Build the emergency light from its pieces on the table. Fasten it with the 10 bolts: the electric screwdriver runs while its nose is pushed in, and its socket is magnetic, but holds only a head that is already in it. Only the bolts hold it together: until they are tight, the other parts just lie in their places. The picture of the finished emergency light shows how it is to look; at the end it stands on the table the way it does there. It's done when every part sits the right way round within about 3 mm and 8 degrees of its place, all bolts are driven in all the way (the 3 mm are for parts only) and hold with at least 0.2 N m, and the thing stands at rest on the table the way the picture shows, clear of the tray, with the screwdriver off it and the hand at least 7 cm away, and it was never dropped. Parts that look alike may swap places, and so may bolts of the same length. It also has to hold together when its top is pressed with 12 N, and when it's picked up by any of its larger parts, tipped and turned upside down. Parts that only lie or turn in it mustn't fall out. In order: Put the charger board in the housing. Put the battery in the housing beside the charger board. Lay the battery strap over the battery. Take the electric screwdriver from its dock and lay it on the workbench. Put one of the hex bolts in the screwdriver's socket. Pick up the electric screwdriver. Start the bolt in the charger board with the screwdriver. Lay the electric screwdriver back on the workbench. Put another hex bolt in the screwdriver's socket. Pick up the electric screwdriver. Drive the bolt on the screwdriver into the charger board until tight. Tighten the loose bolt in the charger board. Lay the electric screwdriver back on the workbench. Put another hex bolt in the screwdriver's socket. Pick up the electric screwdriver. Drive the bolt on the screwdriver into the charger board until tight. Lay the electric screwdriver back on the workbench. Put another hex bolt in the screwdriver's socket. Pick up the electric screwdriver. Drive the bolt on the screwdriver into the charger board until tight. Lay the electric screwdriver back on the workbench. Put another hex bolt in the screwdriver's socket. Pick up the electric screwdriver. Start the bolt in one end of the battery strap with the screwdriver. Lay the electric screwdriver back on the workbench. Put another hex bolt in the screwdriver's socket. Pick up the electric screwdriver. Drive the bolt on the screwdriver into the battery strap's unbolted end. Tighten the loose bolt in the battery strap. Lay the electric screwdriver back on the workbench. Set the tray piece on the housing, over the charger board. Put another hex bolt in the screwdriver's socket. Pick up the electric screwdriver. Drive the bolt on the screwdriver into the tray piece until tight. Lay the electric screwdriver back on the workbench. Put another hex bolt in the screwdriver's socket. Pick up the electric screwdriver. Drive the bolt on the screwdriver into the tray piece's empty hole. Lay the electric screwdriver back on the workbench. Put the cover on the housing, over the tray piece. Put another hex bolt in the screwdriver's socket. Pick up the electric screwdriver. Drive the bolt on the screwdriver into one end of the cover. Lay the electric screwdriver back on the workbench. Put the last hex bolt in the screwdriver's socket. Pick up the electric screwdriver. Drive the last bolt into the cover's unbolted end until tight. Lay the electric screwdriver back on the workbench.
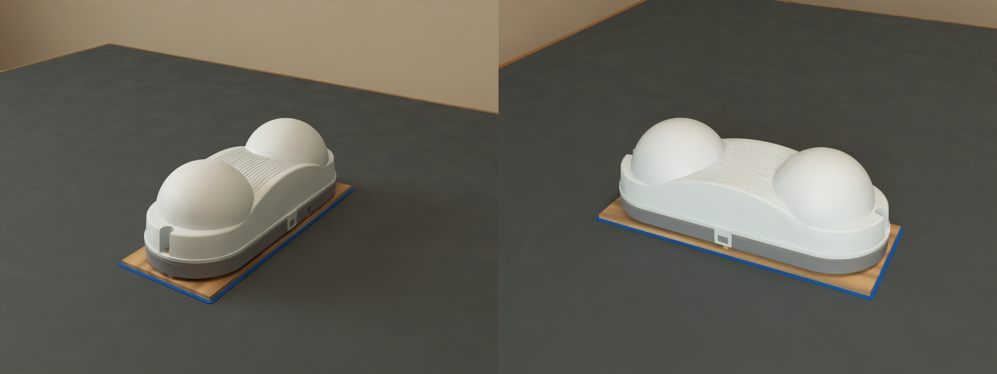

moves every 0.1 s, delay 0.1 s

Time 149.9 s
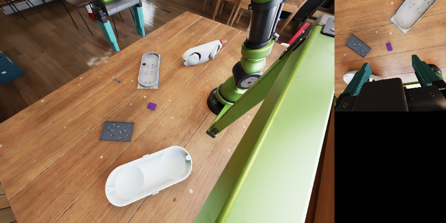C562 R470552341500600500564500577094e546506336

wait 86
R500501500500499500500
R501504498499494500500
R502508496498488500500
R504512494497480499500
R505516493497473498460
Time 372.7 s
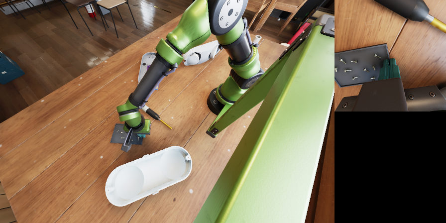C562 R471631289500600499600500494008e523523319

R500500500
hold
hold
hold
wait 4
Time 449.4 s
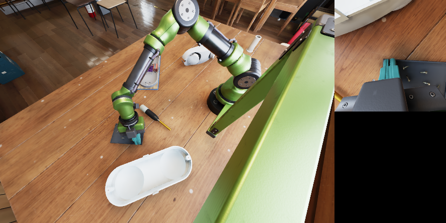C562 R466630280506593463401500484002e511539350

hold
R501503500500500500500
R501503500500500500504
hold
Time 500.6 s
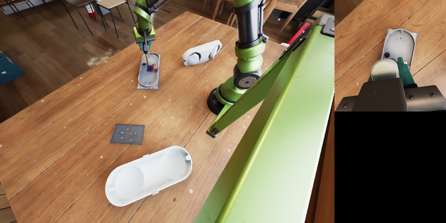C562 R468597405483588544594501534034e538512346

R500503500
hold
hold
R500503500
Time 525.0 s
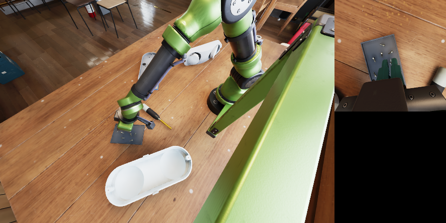C562 R452622296463593505513500599009e527519321

R495511501
R494514501
R494514501500499501500
R495511500
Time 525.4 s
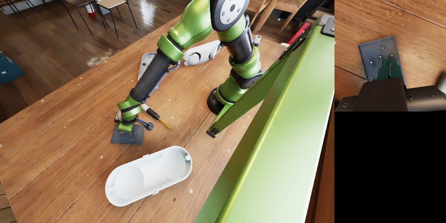C562 R450628296463593504511500599009e524522320

R497507500
R499504500
R500502501
hold
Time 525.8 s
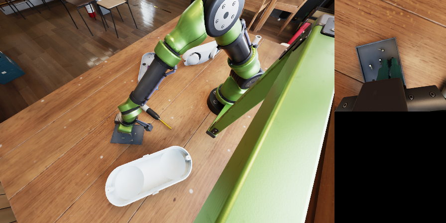C562 R449630297462593504511500599008e522524319

hold
R500501500500500500503
R500501500500500500503
R500501500500500500503
R500501501500500500503
R500502501500500500497
hold
R500502501500500499497
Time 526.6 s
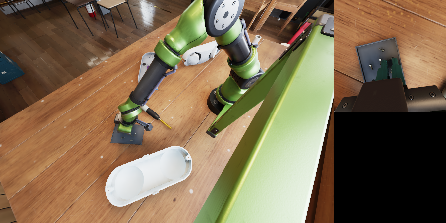C562 R449630297462592504511500599012e522524319

R500502501500500499497
hold
hold
R500501499500500500497
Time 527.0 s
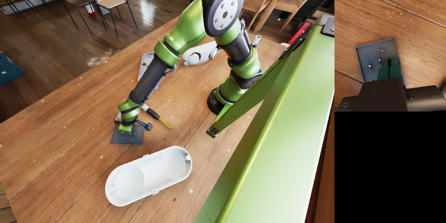C562 R449630297463593504511500599007e522524319

hold
hold
hold
R500501500500500500497
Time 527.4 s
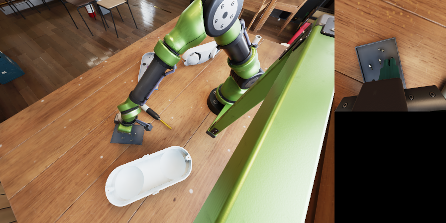C562 R449630297463593504511500599002e522524319

hold
hold
R500501500500500500504
hold
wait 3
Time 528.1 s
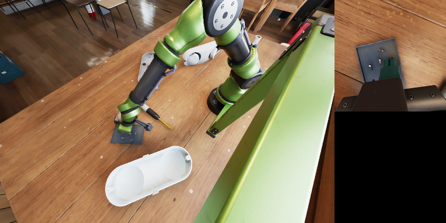C562 R449630297463593504511500599002e522524319

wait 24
R500501500500500500490
R500499500
R500495500
R501490500500499500500
R503486499500497500500
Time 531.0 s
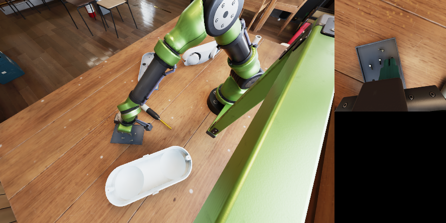C562 R449629297463593504511500599002e522524320

R507484499501492500500
R511484499502486499500
R517485497503479498500
R521486496504474498500
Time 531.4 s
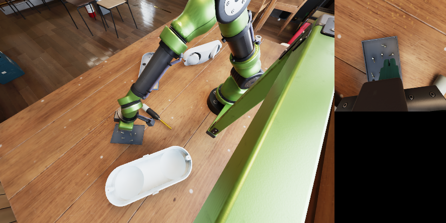C562 R452623296463593501498498600002e526519323

R524488497504471498500
R526490497504469498500
R527493497504468498500
R527495497505468498500
